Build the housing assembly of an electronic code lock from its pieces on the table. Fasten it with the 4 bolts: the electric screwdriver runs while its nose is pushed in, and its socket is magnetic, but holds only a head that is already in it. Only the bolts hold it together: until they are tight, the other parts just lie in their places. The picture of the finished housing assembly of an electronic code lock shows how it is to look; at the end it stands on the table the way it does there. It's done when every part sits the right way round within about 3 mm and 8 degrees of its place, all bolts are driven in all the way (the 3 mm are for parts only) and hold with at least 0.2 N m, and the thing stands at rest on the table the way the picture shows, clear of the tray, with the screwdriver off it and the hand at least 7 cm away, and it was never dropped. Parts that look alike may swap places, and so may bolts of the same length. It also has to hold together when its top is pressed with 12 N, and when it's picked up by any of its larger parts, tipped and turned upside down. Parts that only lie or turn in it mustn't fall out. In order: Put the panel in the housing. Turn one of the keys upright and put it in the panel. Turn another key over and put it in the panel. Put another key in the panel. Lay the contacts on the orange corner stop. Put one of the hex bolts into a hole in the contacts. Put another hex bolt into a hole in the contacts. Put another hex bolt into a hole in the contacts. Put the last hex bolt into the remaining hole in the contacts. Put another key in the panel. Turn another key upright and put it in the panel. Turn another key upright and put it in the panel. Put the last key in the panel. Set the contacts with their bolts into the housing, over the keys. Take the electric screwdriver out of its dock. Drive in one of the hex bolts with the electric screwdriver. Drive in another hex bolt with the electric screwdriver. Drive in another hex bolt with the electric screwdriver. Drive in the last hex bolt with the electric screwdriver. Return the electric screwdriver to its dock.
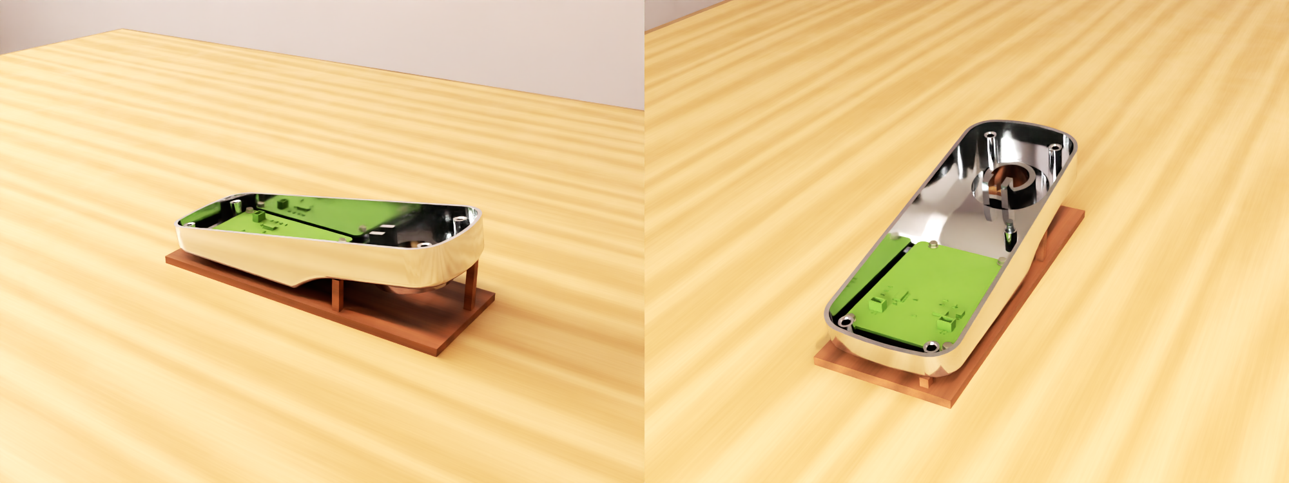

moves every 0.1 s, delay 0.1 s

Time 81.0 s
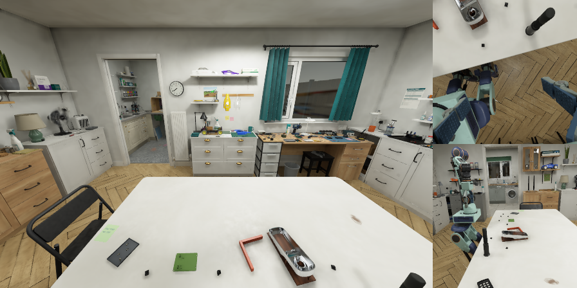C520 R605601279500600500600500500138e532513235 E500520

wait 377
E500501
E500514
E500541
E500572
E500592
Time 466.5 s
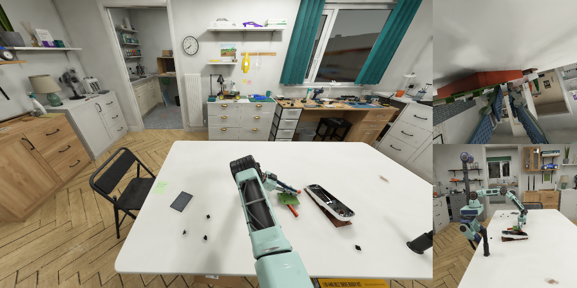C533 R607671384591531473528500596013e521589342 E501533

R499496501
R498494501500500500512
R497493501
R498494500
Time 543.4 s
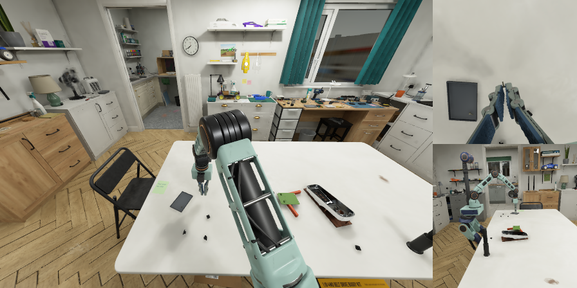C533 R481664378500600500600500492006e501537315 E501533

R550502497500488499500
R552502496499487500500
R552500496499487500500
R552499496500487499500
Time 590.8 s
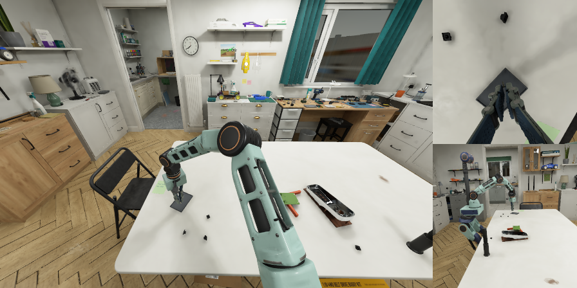C533 R447665369500600500416500446006e511550328 E501533

hold
hold
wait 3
B500499500
B500495500
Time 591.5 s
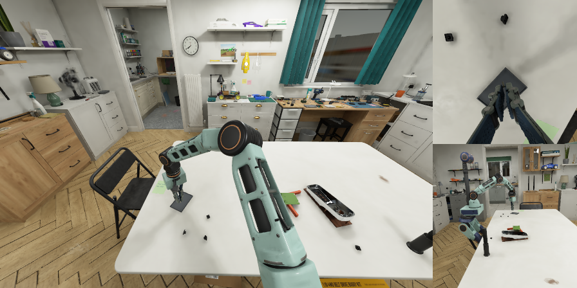C533 R447664369500600500416500446006e511550328 E501533

B500490500
B500485500
B500481500
B500476500
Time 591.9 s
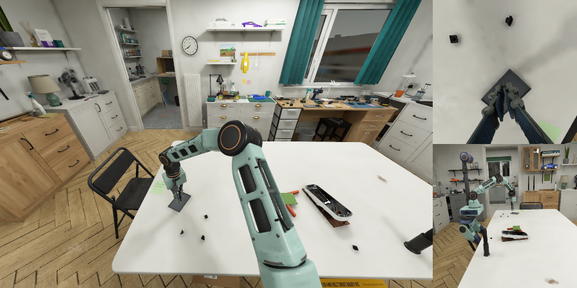C533 R447664369500600500416500446006e511550328 E501533

B500473499
B500470499
B500467500
B500465500
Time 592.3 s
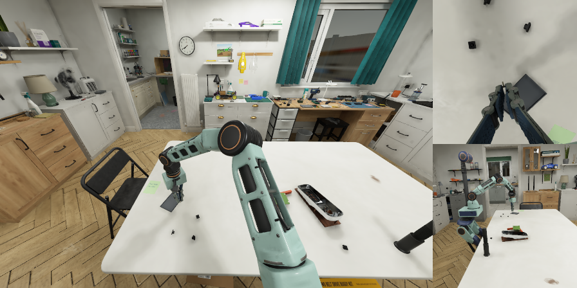C533 R447664369500600500416500446006e511550328 E501533

B500463500
B500463499
B500463499
B500463500
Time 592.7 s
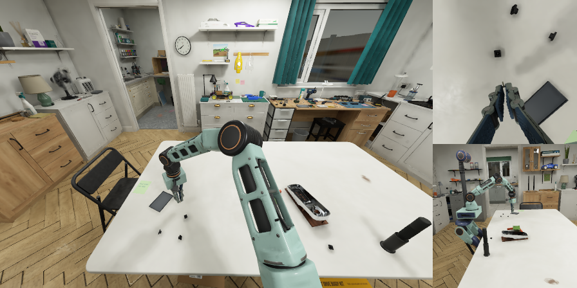C533 R447664369500600500416500446006e511550328 E501533

B500465500
B500467500
B500469499
B500472500
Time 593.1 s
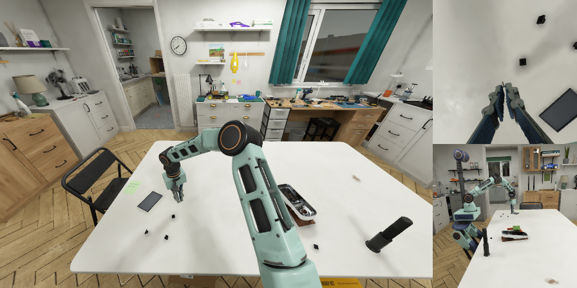C533 R447664369500600500416500446006e511550328 E501533

B500475500
B500480500
B500485499
B500489500
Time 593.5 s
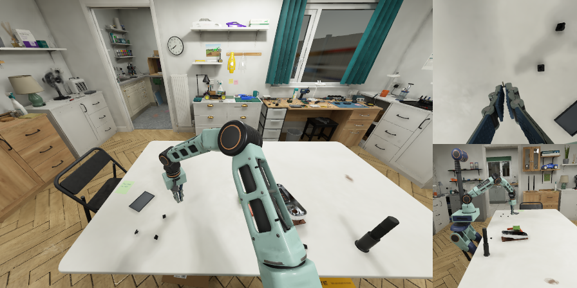C533 R446664369500600500416500446006e511550328 E501533

B500494500
hold
hold
hold
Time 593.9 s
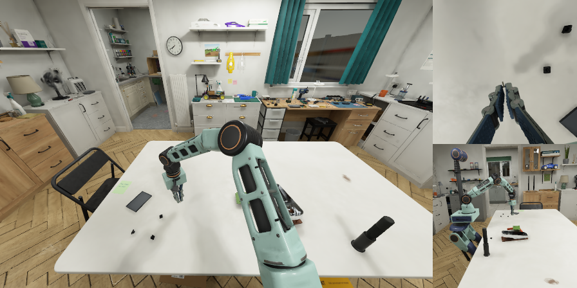C533 R447664369500600500416500446006e511550328 E501533

hold
hold
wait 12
R501498500500501500500
R503495500500502500500
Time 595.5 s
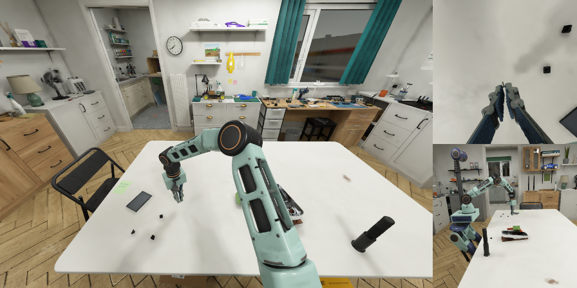C533 R447664369500600500416500446006e511550328 E501533

R512492500500508500500
R523492500500515499500
R535494501502523496500
R544498501503530494500
